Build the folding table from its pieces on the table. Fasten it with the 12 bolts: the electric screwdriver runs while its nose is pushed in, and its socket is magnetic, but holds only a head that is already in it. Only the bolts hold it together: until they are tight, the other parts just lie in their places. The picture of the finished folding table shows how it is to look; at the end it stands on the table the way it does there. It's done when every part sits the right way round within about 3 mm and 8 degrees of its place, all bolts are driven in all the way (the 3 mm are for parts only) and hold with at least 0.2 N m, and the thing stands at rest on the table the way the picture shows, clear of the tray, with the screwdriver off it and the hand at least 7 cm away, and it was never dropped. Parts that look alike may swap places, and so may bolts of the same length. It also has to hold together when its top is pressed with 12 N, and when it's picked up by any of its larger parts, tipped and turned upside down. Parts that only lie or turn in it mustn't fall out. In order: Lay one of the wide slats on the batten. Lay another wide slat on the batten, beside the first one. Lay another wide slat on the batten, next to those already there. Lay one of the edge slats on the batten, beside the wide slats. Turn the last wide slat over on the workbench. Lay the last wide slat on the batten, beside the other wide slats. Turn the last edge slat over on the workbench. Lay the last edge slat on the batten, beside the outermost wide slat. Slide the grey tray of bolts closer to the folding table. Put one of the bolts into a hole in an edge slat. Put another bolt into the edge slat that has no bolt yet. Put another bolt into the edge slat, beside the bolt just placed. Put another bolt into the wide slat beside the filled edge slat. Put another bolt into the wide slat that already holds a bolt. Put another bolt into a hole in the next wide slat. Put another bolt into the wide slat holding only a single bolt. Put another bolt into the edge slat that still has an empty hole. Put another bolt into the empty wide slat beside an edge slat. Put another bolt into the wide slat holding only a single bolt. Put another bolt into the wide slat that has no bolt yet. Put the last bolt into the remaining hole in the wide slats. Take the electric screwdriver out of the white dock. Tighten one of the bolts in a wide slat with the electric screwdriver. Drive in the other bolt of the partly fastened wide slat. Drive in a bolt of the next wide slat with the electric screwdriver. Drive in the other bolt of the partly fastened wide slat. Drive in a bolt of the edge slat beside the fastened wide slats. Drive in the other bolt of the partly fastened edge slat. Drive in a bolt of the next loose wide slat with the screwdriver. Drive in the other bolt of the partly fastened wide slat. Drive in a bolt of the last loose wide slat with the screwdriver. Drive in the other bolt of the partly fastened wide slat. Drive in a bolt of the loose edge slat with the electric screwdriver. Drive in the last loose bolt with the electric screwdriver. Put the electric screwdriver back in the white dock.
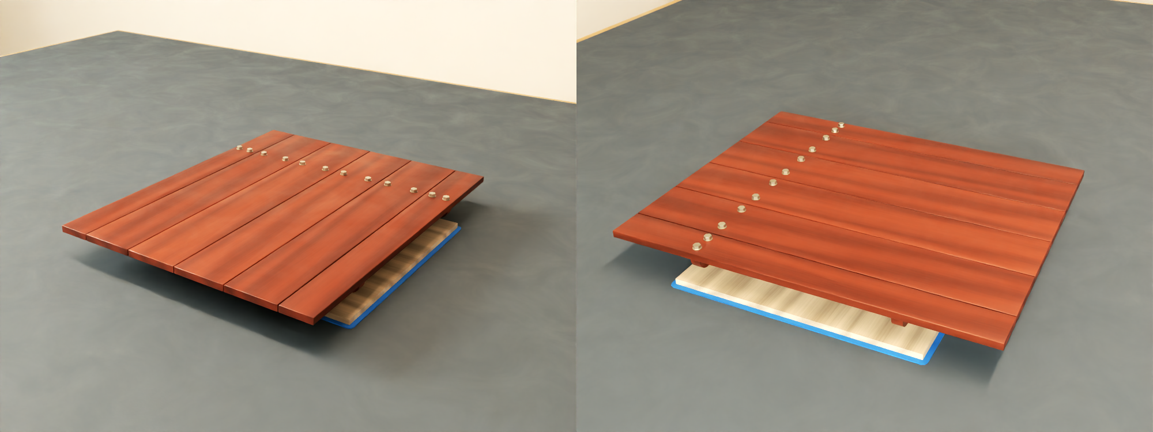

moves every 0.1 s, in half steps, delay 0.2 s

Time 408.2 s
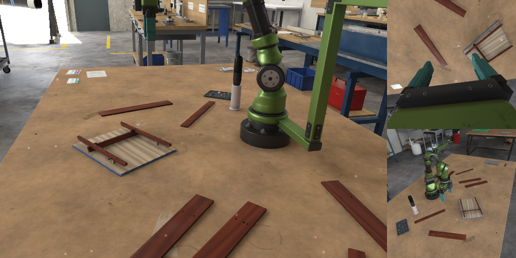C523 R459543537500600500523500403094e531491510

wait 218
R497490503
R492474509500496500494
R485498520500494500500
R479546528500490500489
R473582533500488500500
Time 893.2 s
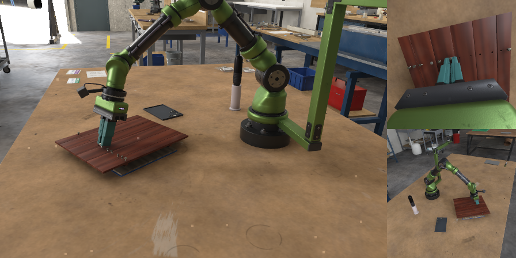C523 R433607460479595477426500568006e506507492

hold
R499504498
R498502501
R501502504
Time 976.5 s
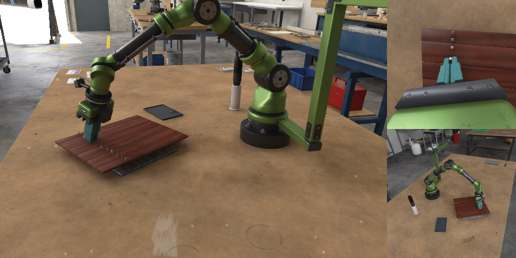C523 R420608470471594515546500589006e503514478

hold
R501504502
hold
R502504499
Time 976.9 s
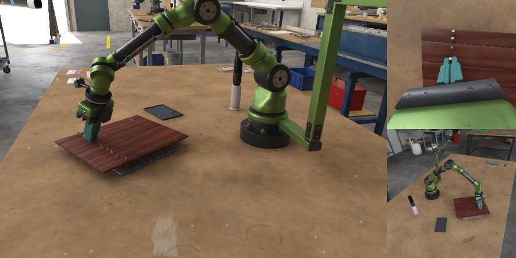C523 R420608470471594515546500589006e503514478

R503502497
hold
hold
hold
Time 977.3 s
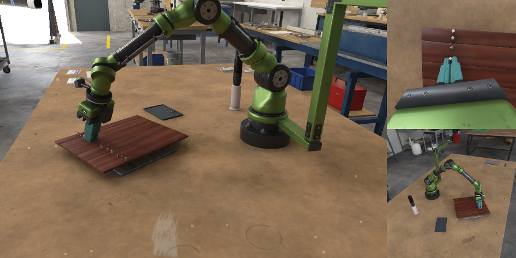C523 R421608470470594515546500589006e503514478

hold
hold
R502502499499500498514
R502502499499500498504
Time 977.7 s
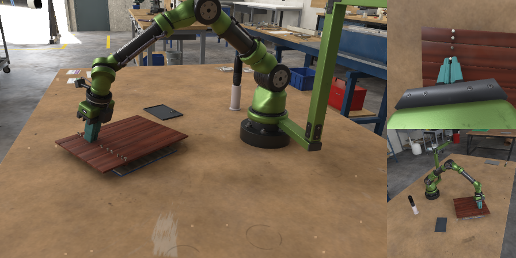C523 R421608470470594515546500589006e503514478

hold
hold
R501502502
hold
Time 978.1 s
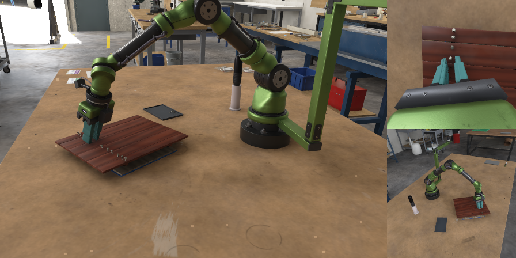C523 R421608469470594515546500589020e503514478

hold
R500496500
R502488499
R503482497
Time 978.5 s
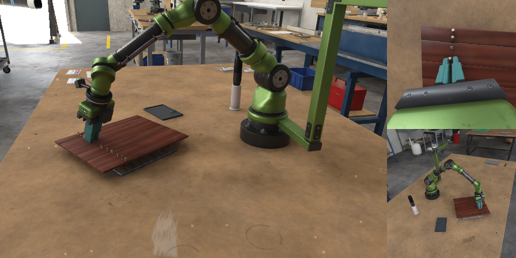C523 R421608470471594515546500589010e503514478

R506482495
R509486495
R510488497
R507492496
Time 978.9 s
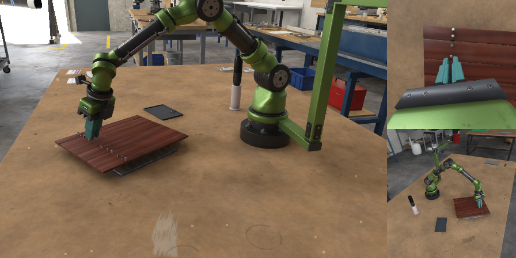C523 R422604469471594515546500589010e504513478

hold
hold
hold
hold
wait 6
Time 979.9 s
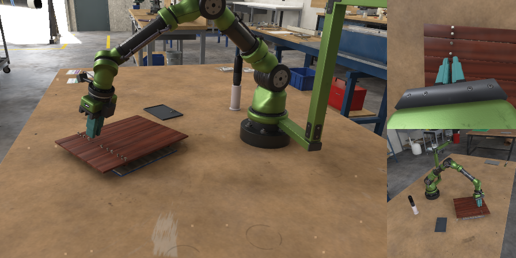C523 R423603468471594515546500589010e506511478

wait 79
R504500507500506500500
R512496524500522500500
R520492543497540497500e509494492
R530492561496560495500
R537494573496572495500
R539498576496576495500
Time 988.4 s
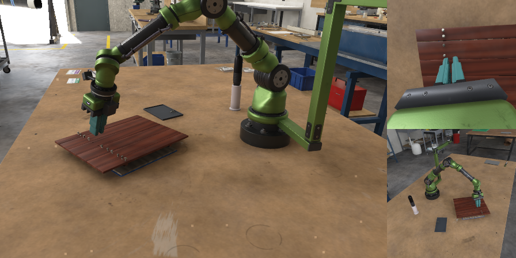C523 R426602473474595519560500580010e507510477

R541502578495578497503
R543502578495578497500
R545500577493578498500
R541502575493576498500
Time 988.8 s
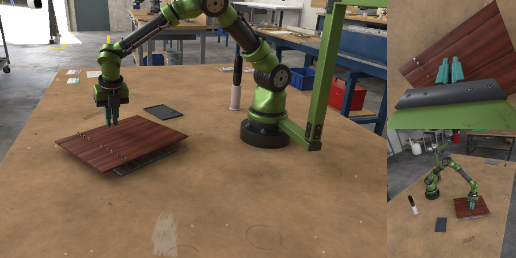C523 R434602490490596525593500536010e508509479

R538502575494576499495
R538504572494578502500
R537504568494578502500
R538502565494576502500e495500519
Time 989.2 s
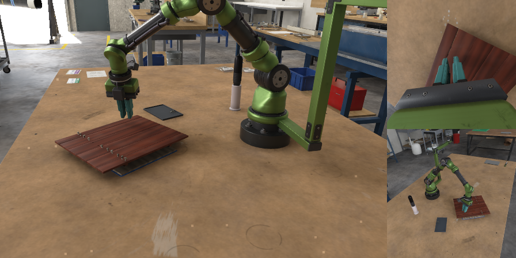C523 R443602506505597522598500478013e507508484

R538500562495576504500
R537500560495576504500
R537502560497578505500
R536504556497578505500
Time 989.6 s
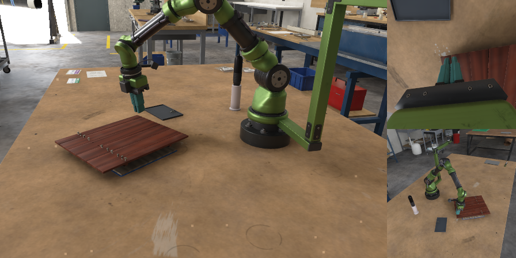C523 R451603520513598512569500428005e507507488

R534504555498576507504
R537506555499576506504e497500513
R537508555499576506504
R534512555502576506504
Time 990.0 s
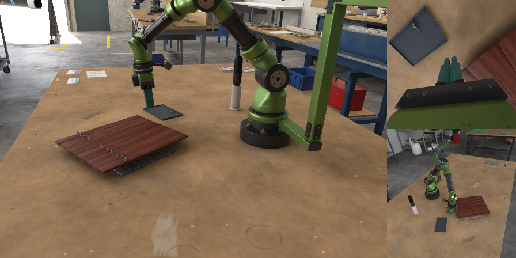C523 R458603531513599503525499403005e507506493

R531514557502578506493
R530516556502578506500
R530514556504576505500e484514508
R530514553505576503500
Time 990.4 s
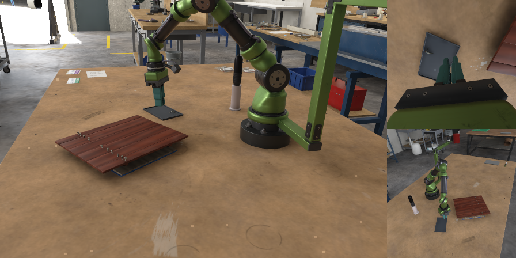C523 R467606545507600496460500408009e505507497

R531514550507576505500
R532516549507572505500
R529516541505562503500
R520522528503542500500
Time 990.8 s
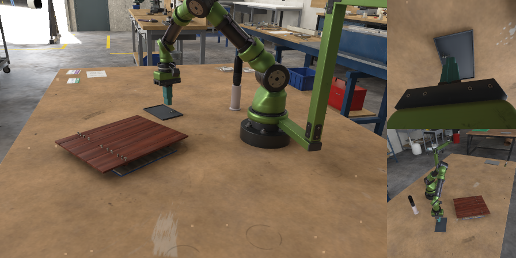C523 R473609556502600497416500445000e502510499

R510522515503524500500
R505514506
hold
hold
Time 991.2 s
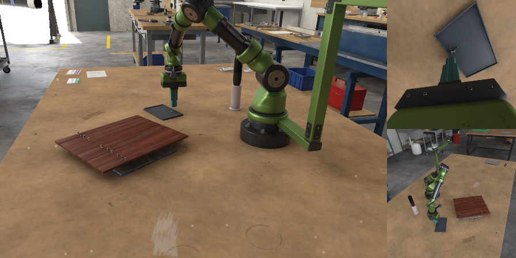C523 R478613563500600500403500477000e499514501

hold
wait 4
R500506500
R502514499
R505516496
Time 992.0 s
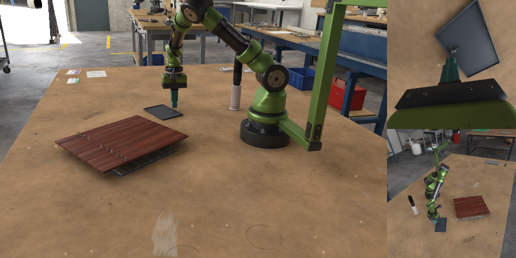C523 R478614563500600500403500477000e498514500

R504510492e495506494
R504502489
R504502486
R503502487
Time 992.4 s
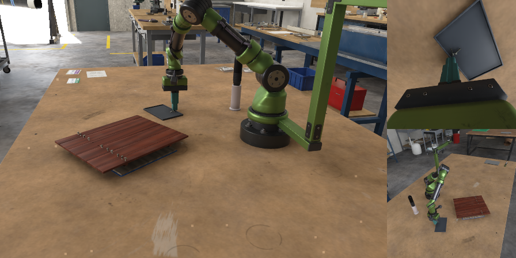C523 R478616562500600500403500478000e498515500

R503502487
R503502487
R503502487
R503502487
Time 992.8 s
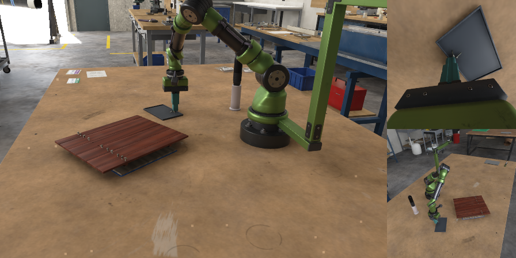C523 R479616560500600500403500477000e498515498

R503502487
R503502487
R503502487
R501498489
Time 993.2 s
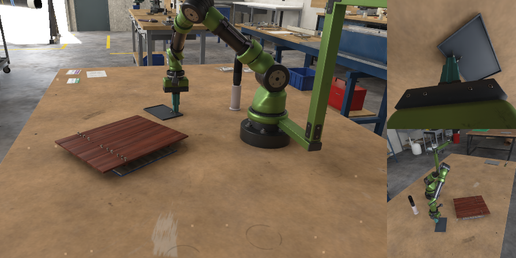C523 R480616558500600500403500477000e499514497

R501492494
R498484507492500499500
R497482518478500495500
R499486521471500493500
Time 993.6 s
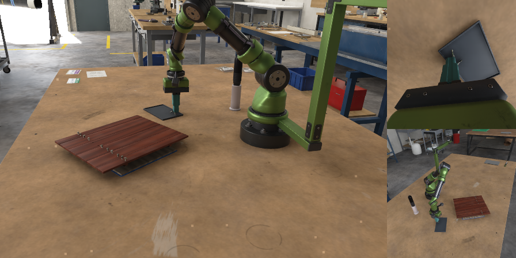C523 R480615556500600500403500477000e500513495

R500490518475500495500
R499492511485500497500
R500496503493500498500
R500500500
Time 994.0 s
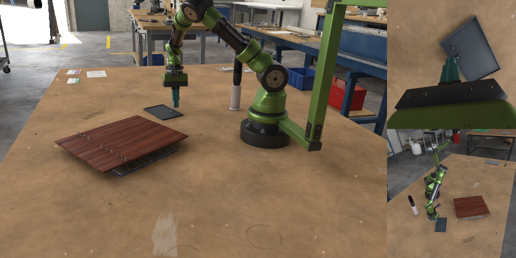C523 R480613559503599484403500478000e499514507

hold
hold
hold
hold
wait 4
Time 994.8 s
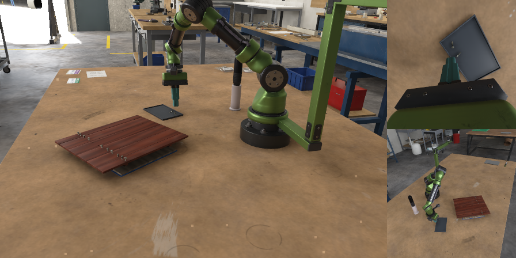C523 R480612560505598480403500477000e498515509

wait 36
R500498500500498500500
R501490504504484502500
R500478510511466504514
R500472516518446509506
R500470518523432512507e533462478
R497474518523426515500
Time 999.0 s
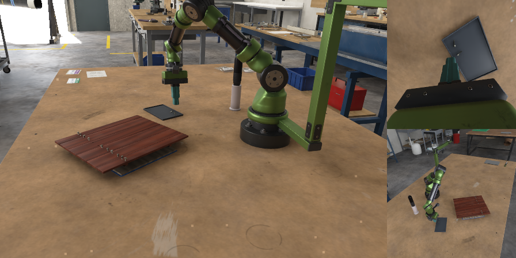C523 R480610561505599484406499465000e500513508

R491480518521422519500
R486486517516422523500
R481490515513424525504
R476494512510424525500
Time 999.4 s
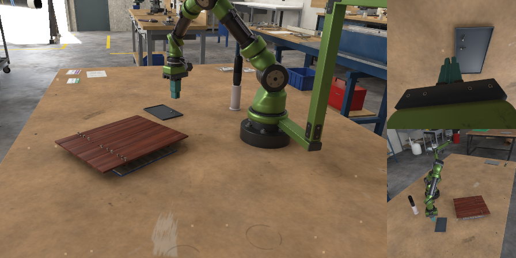C523 R479604565497600502438499421004e509504505

R474496509507422528500
R474500503501422530500e530494556
R479502497497424531503
R489508483492424535500
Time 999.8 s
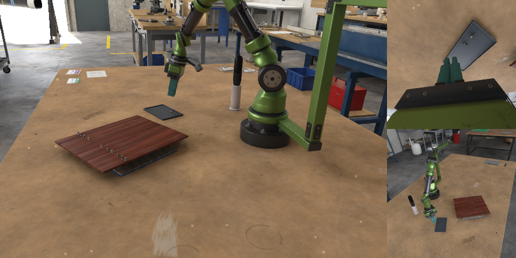C523 R474603567476597501491499400006e519498514

R498512473488426536500
R509518457482430535500e506526565
R517524445478436533503e490534557
R517530455482454525500e480536542
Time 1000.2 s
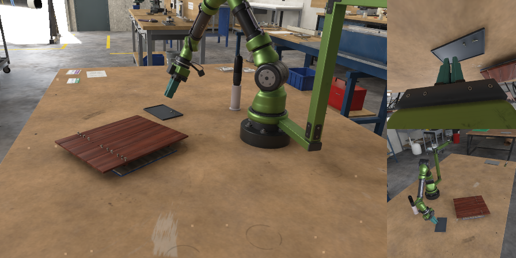C523 R471604564458588477546499411008e523500528

R511530473489474515500e474534529
R504520489494488505500
hold
hold
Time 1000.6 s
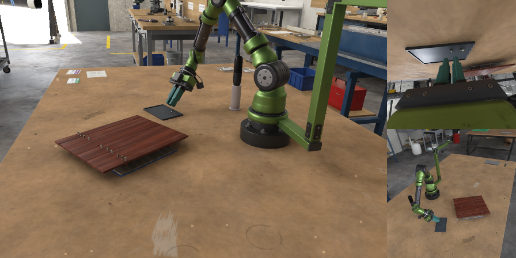C523 R474610555455575451574500432011e520507537

R500500500500500500500
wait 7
R502504499
R502512499
R502516499
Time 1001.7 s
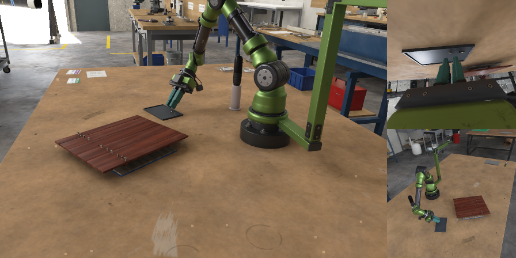C523 R474611555455574450575500434011e519508538

R502514499
R502512499
R500510500
R498508501
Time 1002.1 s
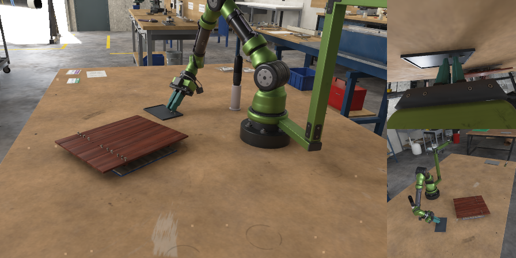C523 R475614554455574450575500434011e519509539

hold
hold
R500504500500500500489
hold
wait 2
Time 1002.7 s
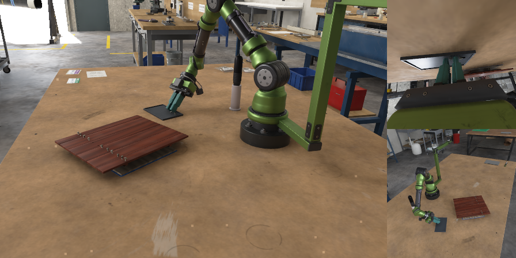C523 R474615555455574449575500434010e518510540

hold
hold
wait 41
R498492494503494497500
R493472485505488496500
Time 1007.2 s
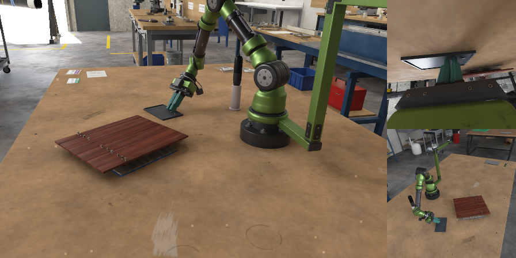C523 R474615555455574449575500434006e518510540

R482458468511472494500
R468460446518450488500
R457466432527434486500
R453472430530430489500
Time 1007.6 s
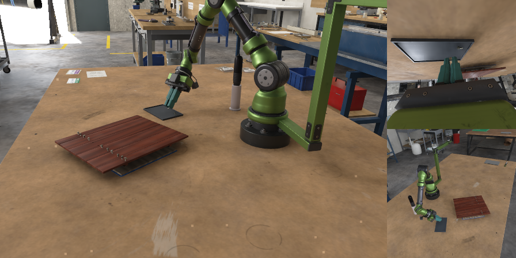C523 R472609550466578448584501446006e518507535

R452478428531430493500e471494433
R452484423532430497500
R455488420531430503500
R457492419531432506500
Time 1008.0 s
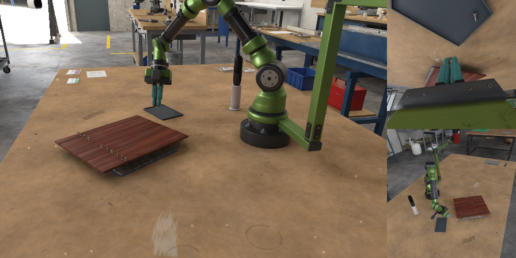C523 R462603534498591459600500496006e513504521

R457494416529432510500
R455498413527434514500
R452502413524434517500
R454504409522436518500
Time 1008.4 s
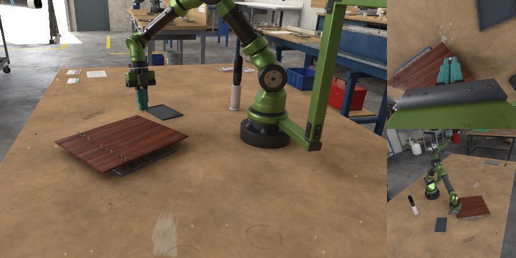C523 R452602516509598483588500547006e510503508

R455504405519438520500
R457502406516438523500
R458502405513440525500e505502452
R457502403510442525500e502504465
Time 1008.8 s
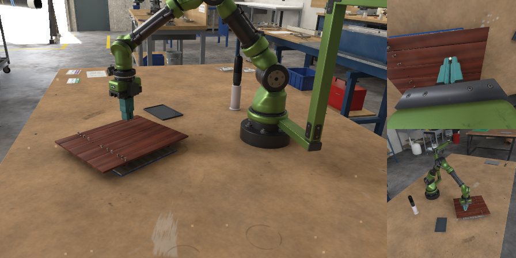C523 R442602496498600501556500583006e509504497

R455502405508442525500
R455500410505444525500e489510499
R463506427502456522500e485512513
R474516456499472514500
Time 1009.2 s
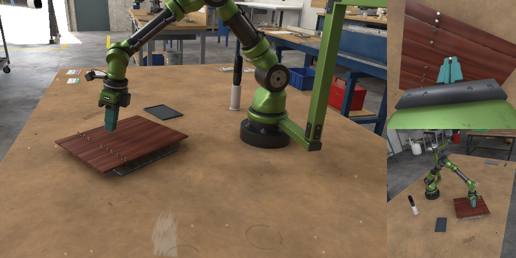C523 R433603475478598504515500599006e509505489

R488518479498484507500
hold
hold
hold
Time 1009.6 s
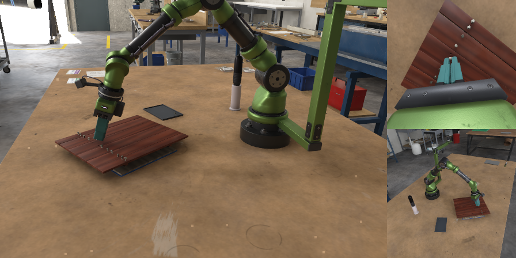C523 R428605467469595498495500600006e506507490

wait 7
R493504501
R487508503e486512509
R487510503
R490508500
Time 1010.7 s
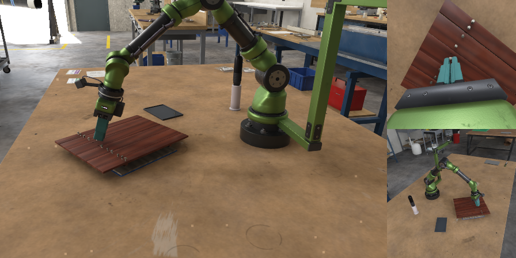C523 R427606467469595498495500600006e506507490

R493504498
R497504500e494504505
R500504500
hold
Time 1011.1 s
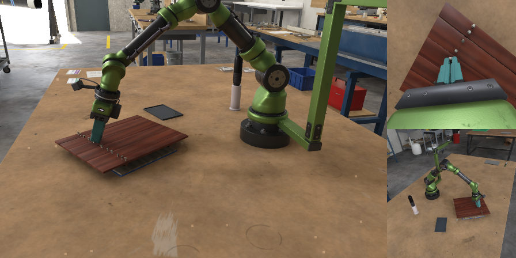C523 R425607467469595498496500600006e503510491

hold
hold
hold
hold
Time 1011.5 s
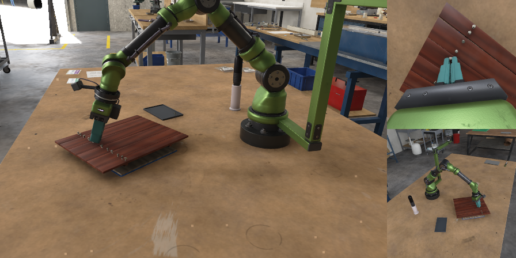C523 R425607467469595498495500600006e503510492

R500504500
R497506503
R496506501
R494502499
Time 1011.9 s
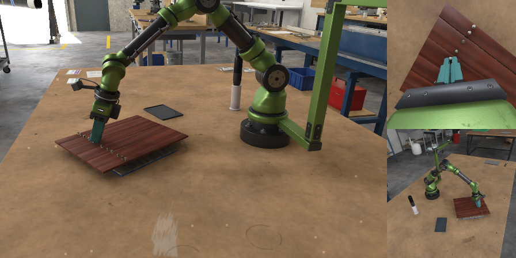C523 R425607467469595498495500600006e503510492

R493502501
R493504501
hold
R494504499
